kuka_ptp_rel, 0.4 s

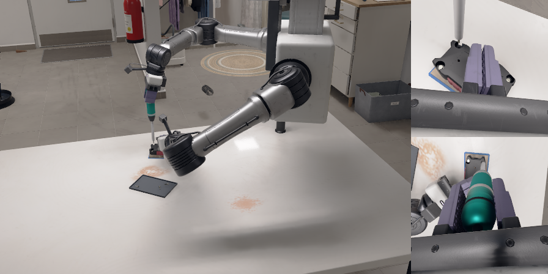R joints 91 25 -93 96 79 -78 -128, 569 -48 241, 25 10 -96, 36 -93 0, 32. L joints 62 30 -103 101 -26 -24 -85, 519 -29 68, 56 -76 -34, -81 -59 0, 1. Torso joints 318. Base. Camera 62 1579 948, 16 -87 -46, -99 -17 -2

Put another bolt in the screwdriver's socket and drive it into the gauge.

R: PTP_REL {A1 -0.94, A2 0.09, A3 -0.46, A4 0.11, A5 -1.00, A6 0.73, A7 0.22}
R: GRIP(0.0)
L: GRIP(5.7)
